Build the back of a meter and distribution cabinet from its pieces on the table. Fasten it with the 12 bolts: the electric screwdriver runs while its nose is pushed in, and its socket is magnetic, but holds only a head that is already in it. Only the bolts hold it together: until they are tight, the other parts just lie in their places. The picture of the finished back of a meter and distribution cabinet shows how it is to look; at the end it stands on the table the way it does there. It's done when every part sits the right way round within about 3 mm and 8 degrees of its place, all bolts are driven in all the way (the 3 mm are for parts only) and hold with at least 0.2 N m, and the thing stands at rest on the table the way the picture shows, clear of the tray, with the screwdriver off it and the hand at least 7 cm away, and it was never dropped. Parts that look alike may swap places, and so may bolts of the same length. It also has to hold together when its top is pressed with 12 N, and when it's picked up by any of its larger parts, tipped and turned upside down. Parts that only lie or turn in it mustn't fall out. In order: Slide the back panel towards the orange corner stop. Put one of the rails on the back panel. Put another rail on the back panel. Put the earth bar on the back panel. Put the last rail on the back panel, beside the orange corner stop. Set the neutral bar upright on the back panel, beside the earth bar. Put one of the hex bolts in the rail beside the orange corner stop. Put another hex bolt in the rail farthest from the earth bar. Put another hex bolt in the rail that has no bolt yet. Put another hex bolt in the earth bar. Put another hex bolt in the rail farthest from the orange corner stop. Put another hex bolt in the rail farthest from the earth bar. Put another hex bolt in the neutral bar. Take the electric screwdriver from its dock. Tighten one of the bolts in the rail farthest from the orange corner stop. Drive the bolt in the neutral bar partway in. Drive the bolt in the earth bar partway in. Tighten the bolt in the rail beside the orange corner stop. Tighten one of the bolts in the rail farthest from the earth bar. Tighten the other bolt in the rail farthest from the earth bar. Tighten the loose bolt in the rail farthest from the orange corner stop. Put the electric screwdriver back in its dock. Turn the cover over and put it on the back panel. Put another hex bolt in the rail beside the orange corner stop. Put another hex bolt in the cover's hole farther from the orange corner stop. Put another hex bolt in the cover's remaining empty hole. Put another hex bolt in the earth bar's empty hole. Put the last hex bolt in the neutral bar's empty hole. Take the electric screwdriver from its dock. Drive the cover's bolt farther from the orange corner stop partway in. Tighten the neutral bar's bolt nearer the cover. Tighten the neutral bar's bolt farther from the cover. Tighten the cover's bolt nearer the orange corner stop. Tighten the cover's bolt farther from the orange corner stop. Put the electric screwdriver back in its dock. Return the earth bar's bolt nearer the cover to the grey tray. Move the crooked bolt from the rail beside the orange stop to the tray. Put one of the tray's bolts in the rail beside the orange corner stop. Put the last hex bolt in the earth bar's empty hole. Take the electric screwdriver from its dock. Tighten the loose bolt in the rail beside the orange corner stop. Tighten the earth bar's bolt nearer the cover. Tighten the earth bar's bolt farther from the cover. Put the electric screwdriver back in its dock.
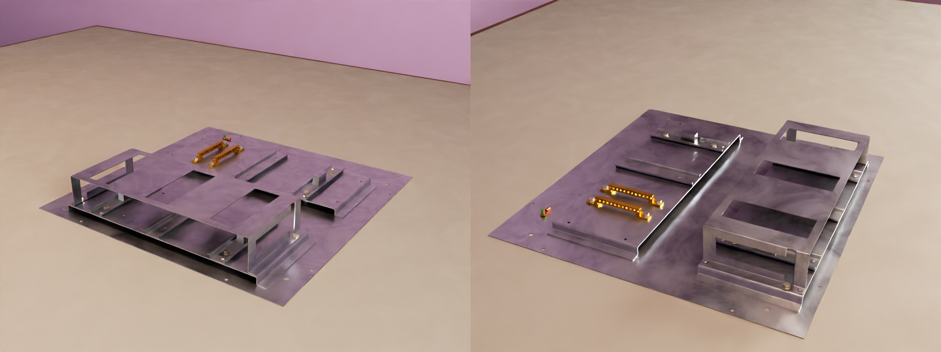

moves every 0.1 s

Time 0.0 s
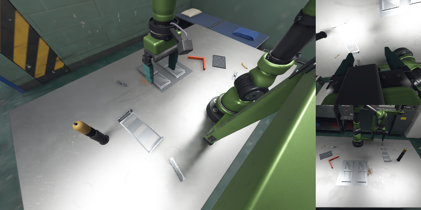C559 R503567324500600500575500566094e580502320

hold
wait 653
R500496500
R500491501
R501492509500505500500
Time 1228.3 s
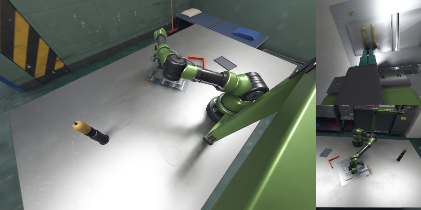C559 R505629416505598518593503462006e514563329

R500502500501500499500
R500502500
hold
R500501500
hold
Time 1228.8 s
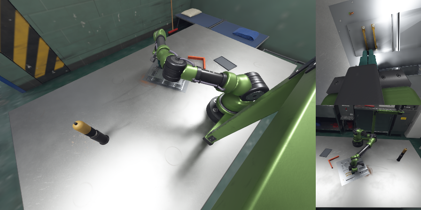C559 R505630416505598519593502462006e514564328

hold
hold
hold
hold
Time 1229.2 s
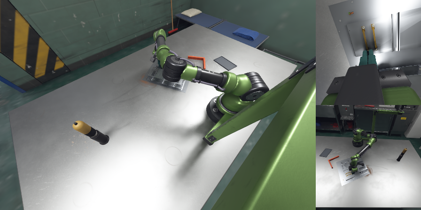C559 R505630416505598519593502462006e514564328

hold
hold
hold
hold
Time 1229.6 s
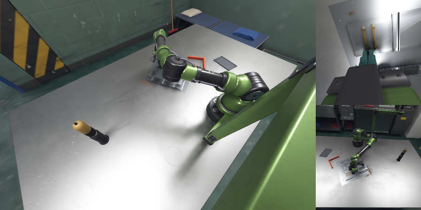C559 R505630416505598519593502462006e514564328

hold
hold
hold
R501501501
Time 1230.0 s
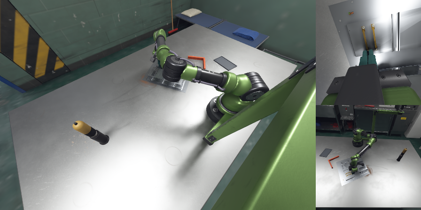C559 R505630416505598519593502462006e514564328

hold
R500501501
R500501500
R500501499
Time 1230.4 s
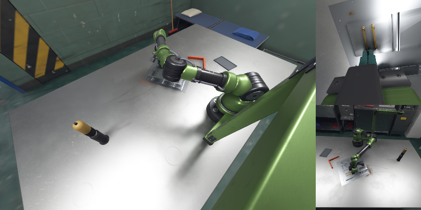C559 R505630416505598519593502462006e514564328

hold
R501501499
hold
hold
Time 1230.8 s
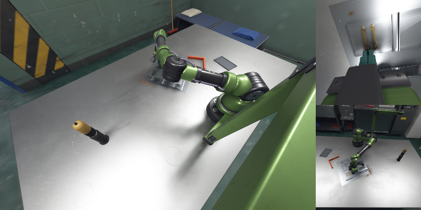C559 R505630415505598520593503463006e514564328

R501501500499500500500
R500501500
hold
hold
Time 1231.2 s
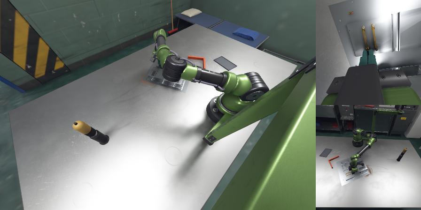C559 R505630416505598519593503463006e514564328

hold
hold
hold
hold
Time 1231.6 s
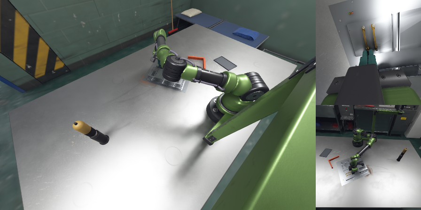C559 R505630416505598519593502463006e514564328

hold
hold
hold
hold
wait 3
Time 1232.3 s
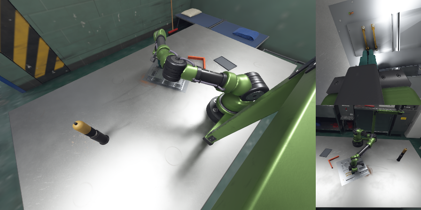C559 R505630416505598519593502463006e514564328

hold
hold
hold
hold
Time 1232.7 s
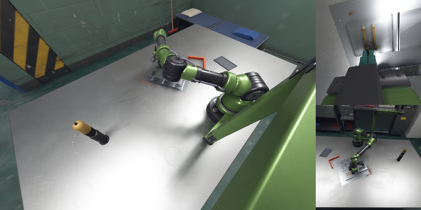C559 R505630416505598519593502463006e514564328

hold
hold
hold
hold
R500501500500500500510
